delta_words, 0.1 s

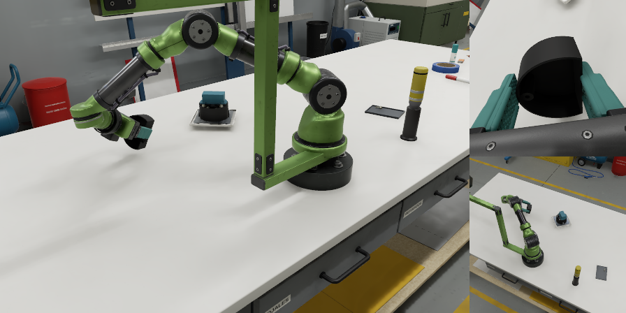R -275 427 1049, 26 49 84, 85 30 -44, 67. Camera 1269, -1 44 90, 100 2 0

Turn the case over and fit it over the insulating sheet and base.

R right 3 down 5 away 34 tipaway 5 ccw 3 tipright 15 close 10
